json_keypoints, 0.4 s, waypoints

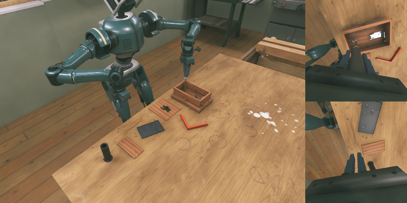R 371 -330 203, 0 0 -100, 100 0 0, 9. L 425 169 215, 0 0 -100, 87 -49 0, 35. Base. Camera 1064 -765 905, -55 53 -65, 72 70 -5
{"right": {"points": [370.7, -330.4, 322.7, 356.4, -330.4, 202.7, 385.7, -330.4, 202.8]}, "left": {"points": [425.4, 168.8, 335.1, 449.0, 155.2, 215.0, 400.8, 182.3, 215.2]}, "base": [0.0, 0.0, 0.000]}

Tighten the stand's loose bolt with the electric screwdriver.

{"right": {"points": [370.6, -330.5, 322.8, 356.1, -330.4, 202.7, 385.7, -330.4, 202.8]}, "left": {"points": [424.7, 169.9, 323.2, 433.0, 165.0, 203.2, 415.3, 174.9, 203.3]}, "base": [0.0, -0.2, 0.000]}
